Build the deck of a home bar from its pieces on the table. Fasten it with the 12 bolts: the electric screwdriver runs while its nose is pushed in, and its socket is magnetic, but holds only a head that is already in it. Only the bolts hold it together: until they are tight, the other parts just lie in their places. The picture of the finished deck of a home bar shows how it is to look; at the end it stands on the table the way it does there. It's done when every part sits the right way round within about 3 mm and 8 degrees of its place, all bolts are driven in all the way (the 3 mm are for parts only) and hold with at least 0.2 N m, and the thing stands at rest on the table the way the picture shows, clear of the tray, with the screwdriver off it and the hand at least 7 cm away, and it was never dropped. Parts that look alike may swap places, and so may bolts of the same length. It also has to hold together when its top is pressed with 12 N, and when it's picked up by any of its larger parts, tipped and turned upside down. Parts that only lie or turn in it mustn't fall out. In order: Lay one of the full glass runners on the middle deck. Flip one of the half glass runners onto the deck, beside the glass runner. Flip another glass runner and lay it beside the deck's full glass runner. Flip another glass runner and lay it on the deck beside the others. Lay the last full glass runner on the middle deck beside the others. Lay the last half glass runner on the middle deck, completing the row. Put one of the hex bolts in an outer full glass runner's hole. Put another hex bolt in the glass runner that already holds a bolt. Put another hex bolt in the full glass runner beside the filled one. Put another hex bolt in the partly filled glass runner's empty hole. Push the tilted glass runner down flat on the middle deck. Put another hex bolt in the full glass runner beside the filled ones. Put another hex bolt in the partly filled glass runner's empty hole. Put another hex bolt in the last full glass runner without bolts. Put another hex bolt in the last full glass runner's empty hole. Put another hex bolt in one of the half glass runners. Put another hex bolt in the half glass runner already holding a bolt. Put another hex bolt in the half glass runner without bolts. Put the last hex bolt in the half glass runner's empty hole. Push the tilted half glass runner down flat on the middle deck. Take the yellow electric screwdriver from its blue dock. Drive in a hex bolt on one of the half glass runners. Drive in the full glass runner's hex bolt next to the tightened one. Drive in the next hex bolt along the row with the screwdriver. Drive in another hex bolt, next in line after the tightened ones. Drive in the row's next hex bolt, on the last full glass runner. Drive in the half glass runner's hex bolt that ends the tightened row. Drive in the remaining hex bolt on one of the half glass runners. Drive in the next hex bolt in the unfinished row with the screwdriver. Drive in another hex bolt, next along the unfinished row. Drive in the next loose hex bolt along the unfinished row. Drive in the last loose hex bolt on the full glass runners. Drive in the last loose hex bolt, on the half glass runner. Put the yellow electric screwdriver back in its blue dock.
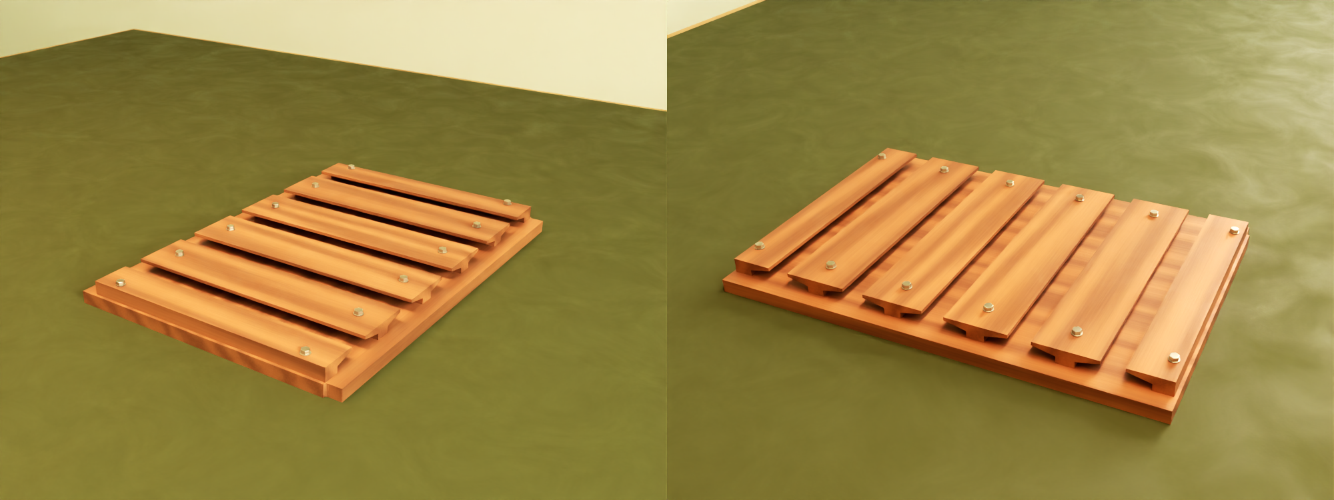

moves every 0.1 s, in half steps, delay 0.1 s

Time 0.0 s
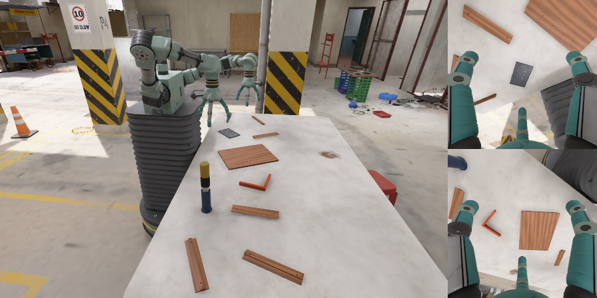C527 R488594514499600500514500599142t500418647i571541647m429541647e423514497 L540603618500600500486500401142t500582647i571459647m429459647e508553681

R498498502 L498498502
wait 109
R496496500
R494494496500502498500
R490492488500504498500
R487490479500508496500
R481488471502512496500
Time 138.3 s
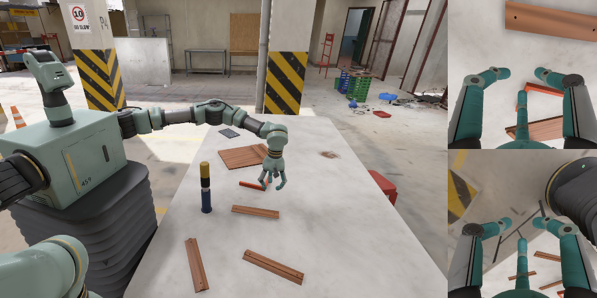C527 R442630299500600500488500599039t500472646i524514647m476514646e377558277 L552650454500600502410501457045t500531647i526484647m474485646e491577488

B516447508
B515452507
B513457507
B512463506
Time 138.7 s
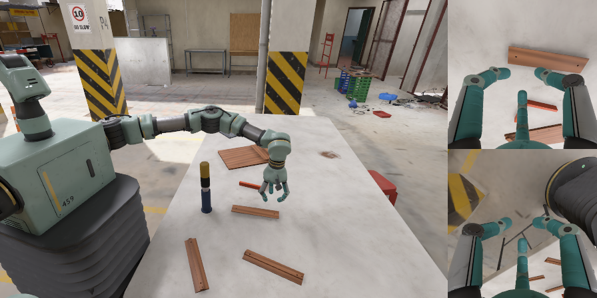C527 R443630276500600500486500599039t500472646i524514647m476514646e380558249 L550650434500600502411501455045t500531647i526484647m474485646e488577464

B510470505
B508476503
B505482503
B503489502
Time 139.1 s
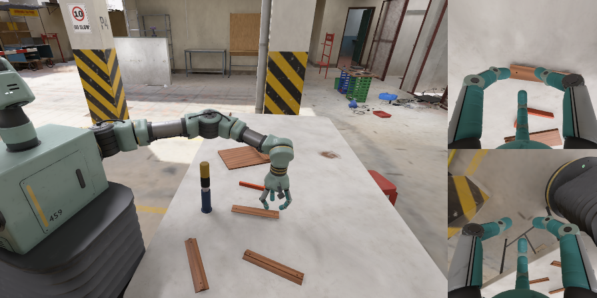C527 R445630267500600500485500599039t500472646i524514647m476514646e381558240 L550650426499600502411501454045t500531647i526484647m474485646e487577456

L496496504500500500500
hold
hold
hold
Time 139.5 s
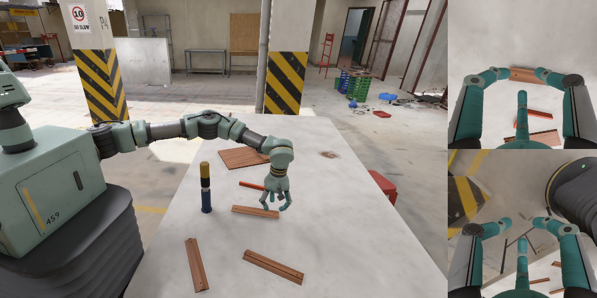C527 R445630266500600500484500599039t500472646i524514647m476514646e381558237 L549650425499600502411501454045t500531647i526484647m474485646e486577453

hold
hold
hold
hold
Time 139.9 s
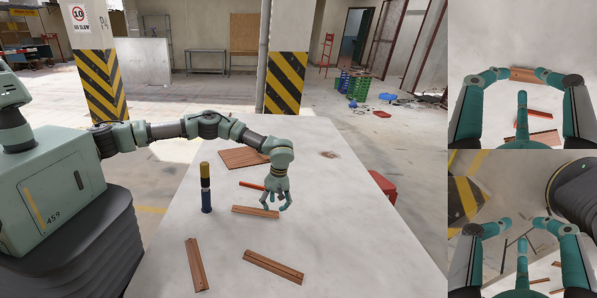C527 R445630265500600500484500599039t500472646i524514647m476514646e381558237 L549650424499600503411501454045t500531647i526484647m474485646e487577453

hold
hold
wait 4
Li501500501m499499501
Lt500510503i509495503m491495503
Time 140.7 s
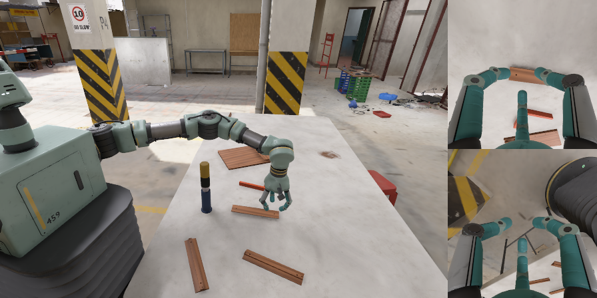C527 R445630266500600500484500599039t500472646i524514647m476514646e381558237 L549650425499600503411501454045t500531647i526484647m474485646e487577453

Lt500526504i524487504m476486504
Lt500542501i537479501m464479501
Lt500539497i536480497m465480497
Lm477486496
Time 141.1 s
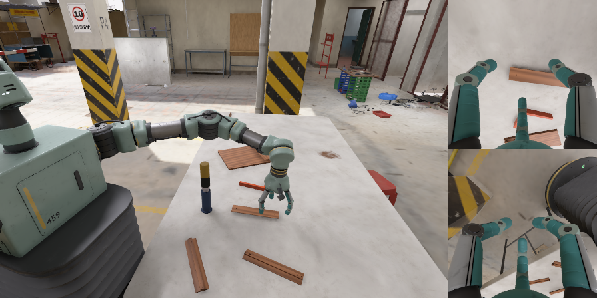C527 R445630266500600500484500599039t500472646i524514647m476514646e381558237 L549650425499600503411501454111t500565651i554468651m446469651e487577453

Lt500511497
hold
Lt500502499
hold
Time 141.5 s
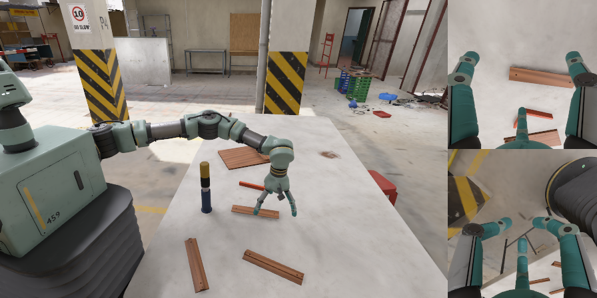C527 R445630266500600500484500599039t500472646i524514647m476514646e381558237 L549650425499600502411501454142t500582647i570459647m430459647e487577453

Lt500498500i499500500m501501500
L496498496500498500500t500494501i494503502m506504502
L496500490500496500500t500484504i481511505m519512505
L493502476500490500500t500474504i467519505m533519505
L491504462500486500500t500465502i455526499m545526499
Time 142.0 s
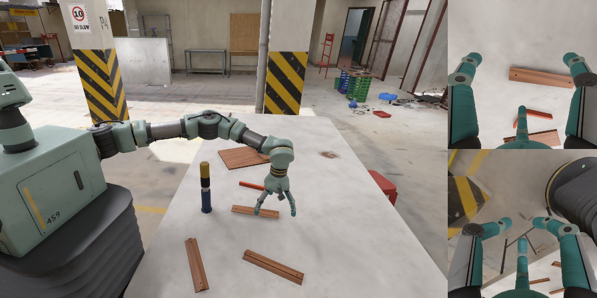C527 R445630266500600500484500599039t500472646i524514647m476514646e381558237 L549650424499600503412500453122t500571649i559466650m441466650e487577452

L490506446498480498500t500474499i467519496m533519496
L489508432498476498500t500478495i473516490m527516490
L487510423498472498500t500479490i483510486m517510486
L485510417498468498500t500477489i483510485m517510485
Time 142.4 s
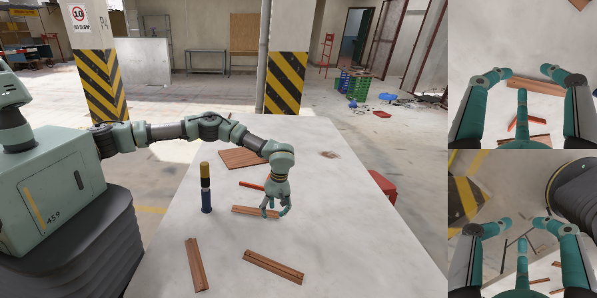C527 R445630266500600500484500599039t500472646i524514647m476514646e381558237 L548651417499600502416501445041t500539649i520488647m480488647e488578449

L483510411498466500500t500510499i513492494m487492494
L482512403498464500500t500507495i513492495m487492495
L480514395498460500500t500509493i519489499m481489499
L478514387498458498500t500503496i518490508m482490508
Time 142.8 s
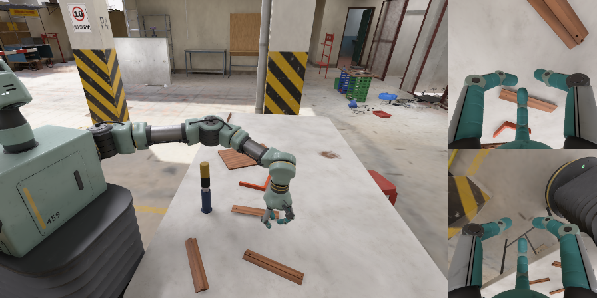C527 R445630265500600500484500599039t500472646i524514647m476514646e381558237 L547653404499600501427500432034t500533642i518489635m482489635e489580442

L480514389498458498500t500510506i514492510m485492510
L480514395498460498500i509495508m491495508
L483512415498468498500
L486508437498476498500
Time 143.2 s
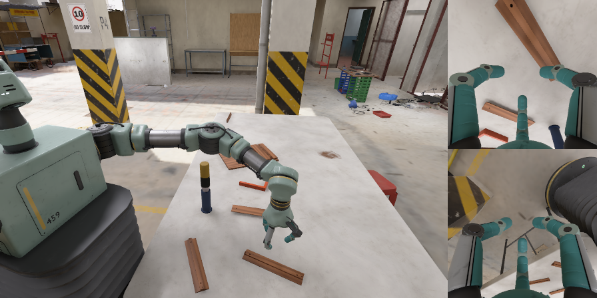C527 R445630265500600500484500599039t500472646i524514647m476514646e381558237 L544656387500600500443500418066t500541643i536479643m464480643e490582431

L489504462498484498500
hold
L494500494500496500500
hold
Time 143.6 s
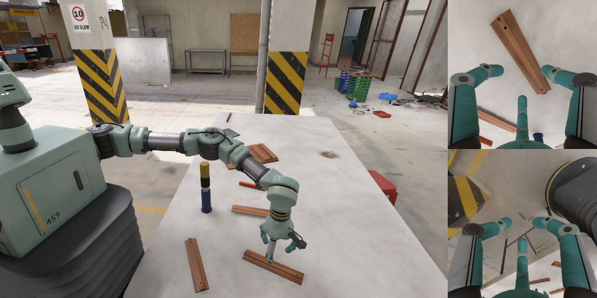C527 R445630265500600500484500599039t500472646i524514647m476514646e381558237 L542657379500600500453500412068t500542644i536479644m464479644e490583426

hold
hold
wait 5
L498506502
L498516502
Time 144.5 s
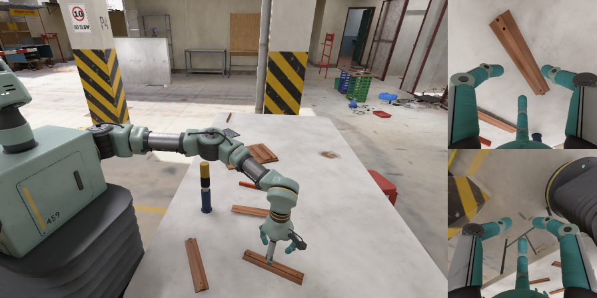C527 R445630265500600500484500599039t500472646i524514647m476514646e381558237 L542657378500600500453500412068t500542644i536479644m464479644e490583425

L498534502500502500500
L498546500
L498550500502502500500
L498548500
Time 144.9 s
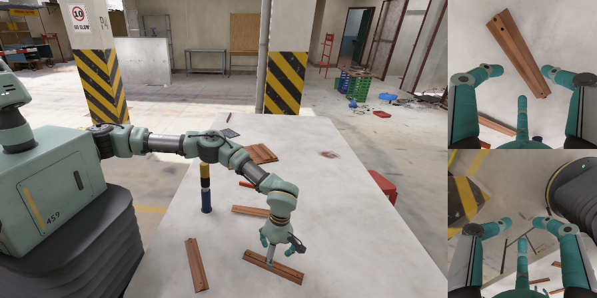C527 R445630265500600500484500599039t500472646i524514647m476514646e381558237 L542661378500600500453500412068t500542644i536479644m464479644e490586424

L496536502
L498524502
L498514504
L498508504t500498498i498501498m502501498
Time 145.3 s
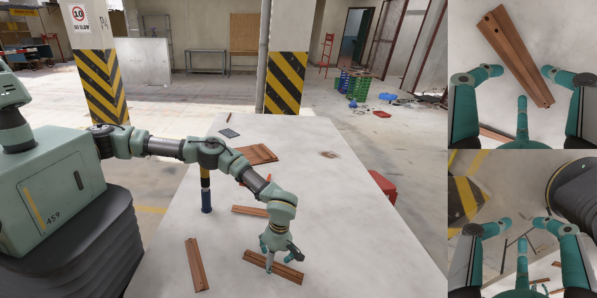C527 R445630265500600500484500599039t500472646i524514647m476514646e381558237 L542668378500600501452501412068t500542644i536479644m464479644e490590422

L498506504t500497499i496503499m504502499
L498506502t500496500i495503499m505503499
L498506502t500496500i495503499m505503499
L496506502t500498499i497501499m503501499
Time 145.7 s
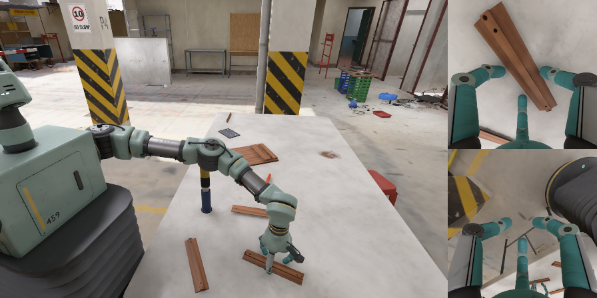C527 R445630265500600500484500599039t500472646i524514647m476514646e381558237 L543670378500600501452501412061t500539643i533481643m467481643e490591421

L496506504t500499499i498501499m502501499
L496508504i500500499m500500499
L496510504t500499499i499501499m501501499
Lm500500499
